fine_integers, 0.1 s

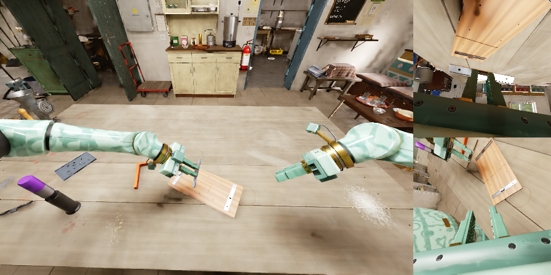R 389 -209 984, -1 75 -67, 67 -49 -56, 28. L 462 58 888, -1 -73 -68, 98 -14 14, 17. Base. Camera 165 2 1339, 73 2 -68, 3 -100 0
38887,-20883,98438,-21693,-8416,-3588,2775,46240,5788,88794,18821,15267,-6803,1667,0,0,0

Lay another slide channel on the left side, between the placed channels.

38801,-25691,99511,-22673,-11801,-3593,2776,47529,6644,86263,22181,16352,-3900,0,16,-6,4
